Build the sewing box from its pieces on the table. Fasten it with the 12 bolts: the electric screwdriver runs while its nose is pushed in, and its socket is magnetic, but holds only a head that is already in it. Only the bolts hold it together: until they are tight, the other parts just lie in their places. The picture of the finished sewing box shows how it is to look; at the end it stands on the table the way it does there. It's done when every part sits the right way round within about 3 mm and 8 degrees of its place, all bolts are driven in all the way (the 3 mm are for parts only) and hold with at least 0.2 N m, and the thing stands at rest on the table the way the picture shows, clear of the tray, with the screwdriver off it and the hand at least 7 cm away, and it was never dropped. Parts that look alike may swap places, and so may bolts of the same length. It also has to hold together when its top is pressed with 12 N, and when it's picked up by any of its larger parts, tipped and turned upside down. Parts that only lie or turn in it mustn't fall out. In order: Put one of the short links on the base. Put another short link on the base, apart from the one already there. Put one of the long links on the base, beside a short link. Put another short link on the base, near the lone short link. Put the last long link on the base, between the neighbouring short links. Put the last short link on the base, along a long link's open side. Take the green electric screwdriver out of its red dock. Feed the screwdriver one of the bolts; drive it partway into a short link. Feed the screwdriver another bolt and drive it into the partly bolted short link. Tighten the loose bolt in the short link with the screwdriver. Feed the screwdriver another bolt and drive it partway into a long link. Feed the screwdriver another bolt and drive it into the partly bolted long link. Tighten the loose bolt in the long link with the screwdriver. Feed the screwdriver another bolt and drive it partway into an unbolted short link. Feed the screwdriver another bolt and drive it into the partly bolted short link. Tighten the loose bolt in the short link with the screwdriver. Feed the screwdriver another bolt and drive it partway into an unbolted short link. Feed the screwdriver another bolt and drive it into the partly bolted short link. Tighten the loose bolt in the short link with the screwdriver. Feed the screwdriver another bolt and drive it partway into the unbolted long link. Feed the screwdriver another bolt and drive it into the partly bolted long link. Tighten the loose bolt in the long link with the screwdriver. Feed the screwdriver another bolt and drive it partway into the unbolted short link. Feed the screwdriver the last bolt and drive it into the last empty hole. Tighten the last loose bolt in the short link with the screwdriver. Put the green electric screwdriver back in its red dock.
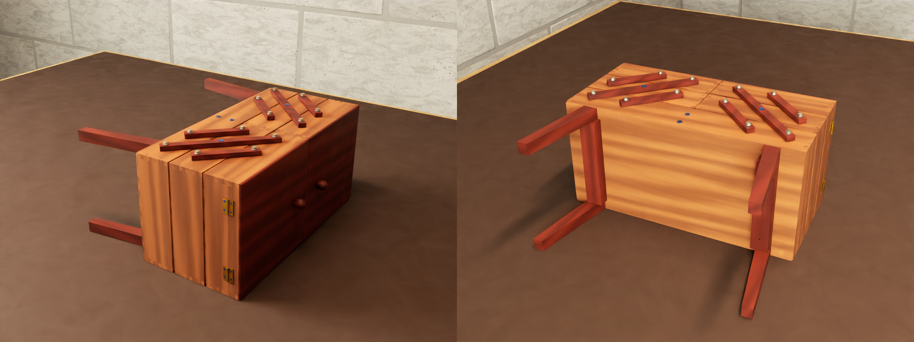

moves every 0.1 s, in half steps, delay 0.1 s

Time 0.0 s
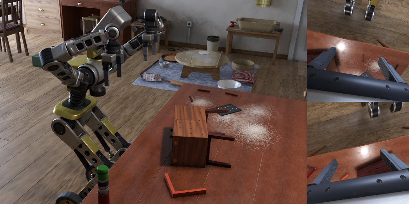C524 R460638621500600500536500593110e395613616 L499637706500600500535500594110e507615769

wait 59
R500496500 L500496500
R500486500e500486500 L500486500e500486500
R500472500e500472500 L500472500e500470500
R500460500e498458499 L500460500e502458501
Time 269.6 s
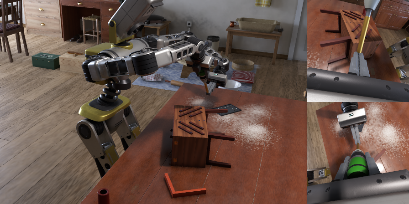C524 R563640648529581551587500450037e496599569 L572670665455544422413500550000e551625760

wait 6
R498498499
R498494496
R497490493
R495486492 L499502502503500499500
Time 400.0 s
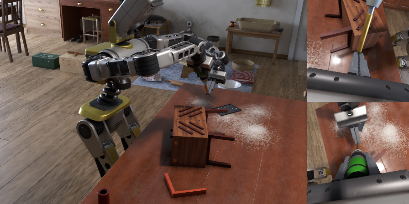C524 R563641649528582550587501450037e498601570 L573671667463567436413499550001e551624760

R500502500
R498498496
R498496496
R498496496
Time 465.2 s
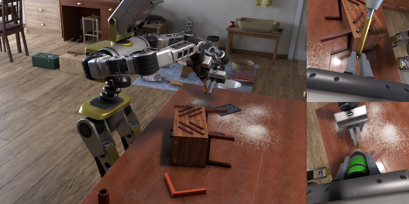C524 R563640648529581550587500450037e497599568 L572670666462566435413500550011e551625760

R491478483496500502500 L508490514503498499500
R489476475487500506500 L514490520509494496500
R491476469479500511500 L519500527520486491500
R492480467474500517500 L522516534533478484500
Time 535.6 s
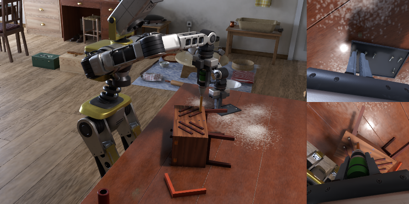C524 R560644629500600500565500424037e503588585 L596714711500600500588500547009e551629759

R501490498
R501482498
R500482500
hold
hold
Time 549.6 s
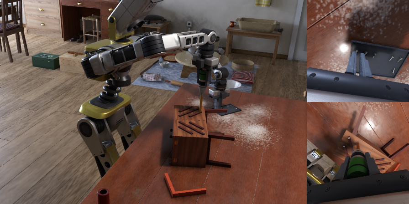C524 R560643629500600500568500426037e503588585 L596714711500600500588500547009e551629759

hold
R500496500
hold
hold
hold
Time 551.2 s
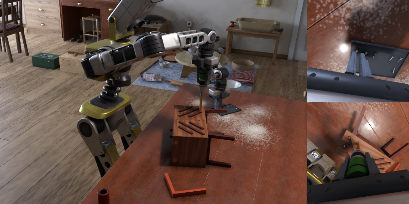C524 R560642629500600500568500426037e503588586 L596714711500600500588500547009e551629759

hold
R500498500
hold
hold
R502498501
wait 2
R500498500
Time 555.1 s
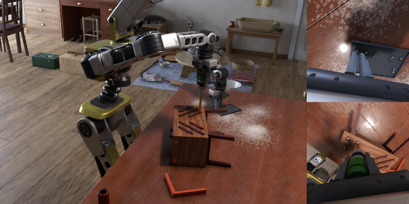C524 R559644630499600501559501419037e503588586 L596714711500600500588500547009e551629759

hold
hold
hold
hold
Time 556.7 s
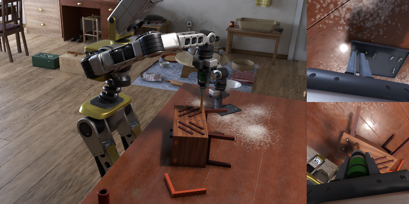C524 R560644629500600499559499419037e503587586 L596714711500600500588500547009e551629759

hold
hold
hold
hold
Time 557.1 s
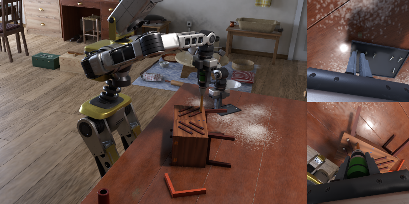C524 R560644629500600499559499419037e502587586 L596714711500600500588500547009e551629759

hold
hold
hold
hold
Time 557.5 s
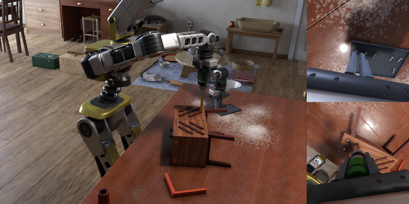C524 R560644629501600499559499419037e502587586 L596714711500600500588500547009e551629759

hold
hold
hold
hold
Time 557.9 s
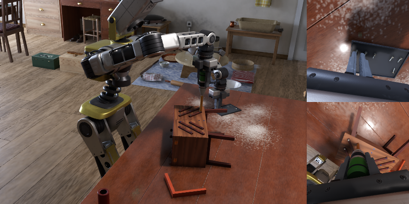C524 R560644629501600500559499419037e502587586 L596714711500600500588500547009e551629759

hold
hold
hold
hold
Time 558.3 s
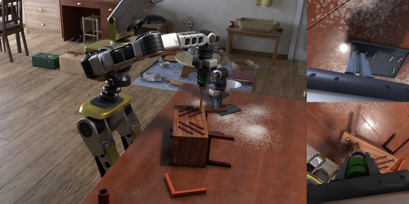C524 R560644630500600501559501419037e503587586 L596714711500600500588500547009e551629759

hold
hold
hold
hold
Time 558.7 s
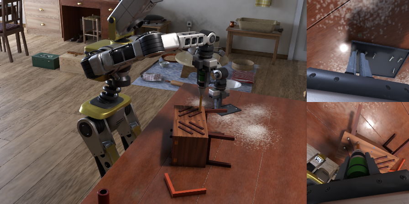C524 R560644630500600501559501419037e503587585 L596714711500600500588500547009e551629759

hold
hold
hold
hold
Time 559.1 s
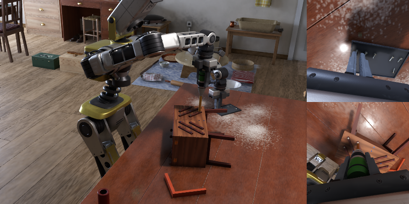C524 R560644630500600501559501419037e503587586 L596714711500600500588500547009e551629759

hold
hold
hold
hold
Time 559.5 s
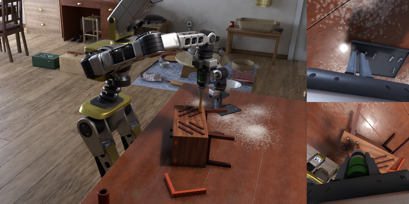C524 R560644630499600501559501419037e503587586 L596714711500600500588500547009e551629759

hold
hold
hold
hold
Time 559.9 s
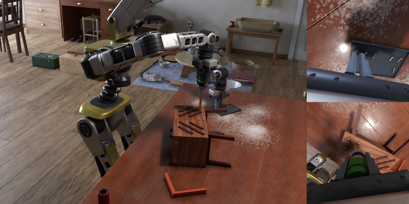C524 R560644630501600502559501419037e502587585 L596714711500600500588500547009e551629759

hold
hold
hold
hold
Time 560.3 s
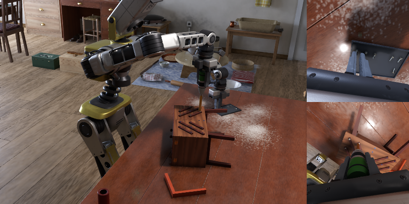C524 R560644630501600502559500419037e502587585 L596714711500600500588500547009e551629759

hold
hold
hold
hold
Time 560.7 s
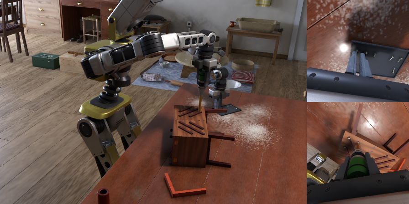C524 R560644630501600501559501419037e502587585 L596714711500600500588500547009e551629759

hold
hold
hold
R504512500
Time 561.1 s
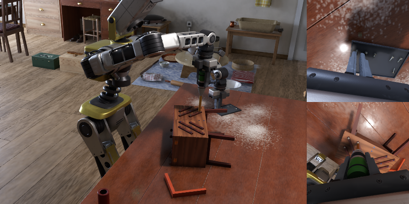C524 R560644630500600501559501419037e503587586 L596714711500600500588500547009e551629759

R501506494
R498502499497498505500
R501502505501492503500
R503502499500488500500
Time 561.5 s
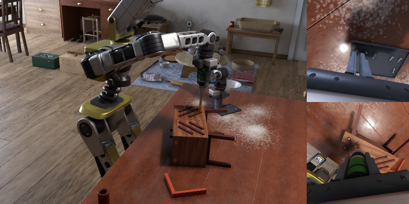C524 R560643630500600501561501420037e503587586 L596714711500600500588500547009e551629759

R501492498
R501486498
R500488500498498499500
R500494500
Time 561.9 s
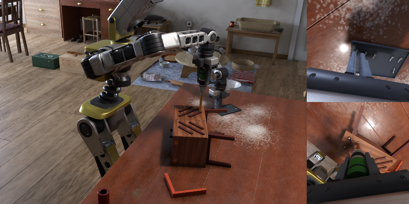C524 R560642629500600500563500423037e502587586 L596714711500600500588500547009e551629759

R502498501500500500500
hold
hold
hold
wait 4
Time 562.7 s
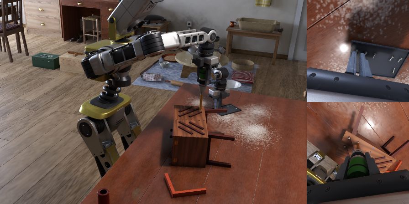C524 R560641629500600500563500423037e502587586 L596714711500600500588500547009e551629759

hold
hold
hold
hold
hold
hold
R500498500
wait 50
L499506502
L499504502
L500500500
L500494500500496500500
L500492500
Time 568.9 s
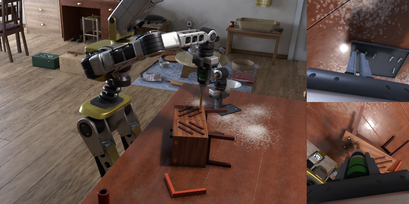C524 R560642629500600500564500423037e502587586 L596714711500600500588500548009e551629759

L499494497501496498500
L499496497500496500500
L499498497
hold
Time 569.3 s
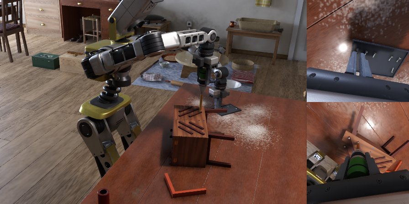C524 R560641629500600500564500423037e502587586 L596713711500600500587500550009e551629759

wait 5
L500502500
L500504500
L500506500
L499506502
L499506502
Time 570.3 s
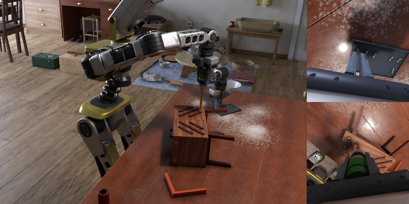C524 R560641629500600500563500423037e502587586 L596714711500600500587500550009e551629759

L499504502
L500504500
L500504500
hold
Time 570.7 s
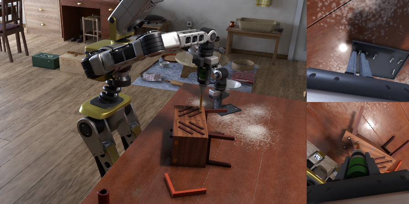C524 R560641629500600500563500423037e502587586 L596715711500600500587500550009e551629759

L500502500
hold
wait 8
L500500500500500500491
hold
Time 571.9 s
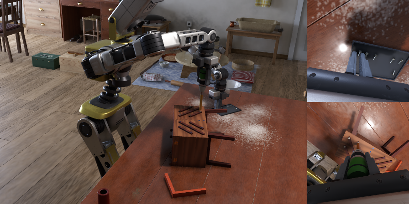C524 R560642629500600500564500423037e502587586 L596715711500600500587500550009e551629759

hold
hold
hold
hold
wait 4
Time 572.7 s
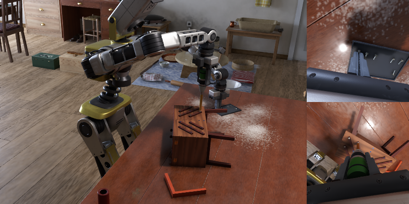C524 R560642629500600500564500423037e502587586 L596715711500600500587500550001e551629759

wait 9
R500494500 L500494500
R502486501 L501488498
R500478504504498498500 L499478497500506500500
R497474510509494493500 L499468495500516500500
R495476516514490488500 L494466490500532500500
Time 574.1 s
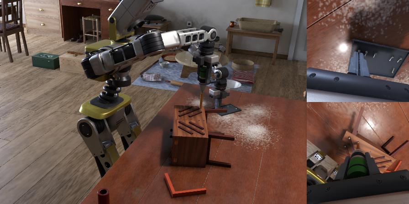C524 R560639630501600502564501423037e501585585 L596712711500600500588500547001e551628760

R497480521519486483500 L489472487500548500500
R496484526523482481500 L488476486500558500500
R498486527524482479500 L488478486500562500500
R498488527524484479500 L487480483500564500500e503490499
